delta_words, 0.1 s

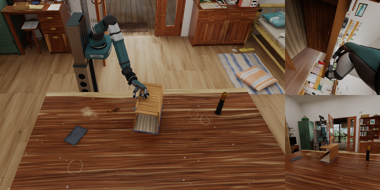R -6 1072 1086, -8 45 -89, 99 -9 -13, 17, tips 17 25 106, 17 69 108, 6 43 74. Base. Camera 1282, 1 69 73, 100 -1 0

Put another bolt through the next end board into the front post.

R up 3 away 1 tipaway 0 close 1t500500500i500500500m500500500
